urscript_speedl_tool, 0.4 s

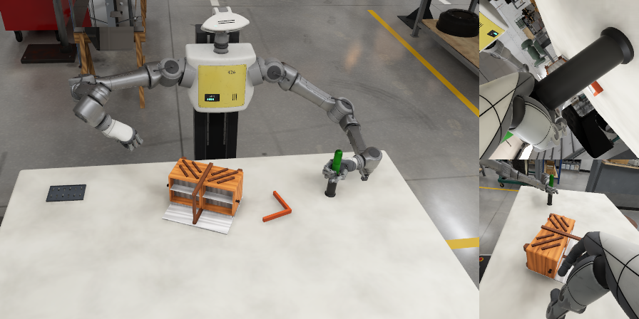R -368 1039 1445, 1 91 42, 96 10 -24, 12, tips 16 31 122, 18 71 124, 7 47 80, -11 43 71. L 431 1212 1480, -48 6 -87, 87 -5 -49, 0, tips 19 -51 127, 22 -41 88, 6 -46 94, -12 -45 102. Base. Camera 1333, 3 60 80, 100 -5 0

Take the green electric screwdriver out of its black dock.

speedl(in_tool([-0.001, -0.001, 0.000, 0.00, 0.00, 0.00]), a=5) # right
rq_move(227) # right
set_thumb([0.000, 0.000, 0.000]) # right
set_index([0.000, 0.000, 0.000]) # right
set_middle([0.000, 0.000, 0.000]) # right
set_ring([0.000, 0.000, 0.000]) # right
speedl(in_tool([0.000, 0.000, 0.000, 0.00, 0.00, 0.00]), a=5) # left
rq_move(255) # left
set_thumb([0.003, -0.007, -0.010]) # left
set_index([0.000, -0.006, -0.018]) # left
set_middle([0.001, -0.001, -0.020]) # left
set_ring([0.002, -0.006, -0.035]) # left
set_base([0.000, 0.000, 0.000])
